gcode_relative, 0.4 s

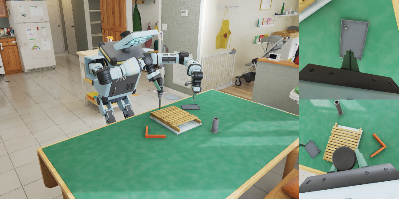R 546 2 268, 46 22 -86, 43 -91 -1, 36. L 529 393 72, 0 -9 -100, -75 66 -6, 2. Base. Camera 1716 -1017 804, -73 57 -37, 62 78 0

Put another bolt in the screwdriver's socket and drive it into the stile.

T1 G91 G1 X2.2 Y-4.6 Z4.6 A0.0 B0.0 C0.0 S26.4
T2 G91 G1 X11.0 Y-78.1 Z41.3 A-12.5 B2.8 C6.2 S0.4
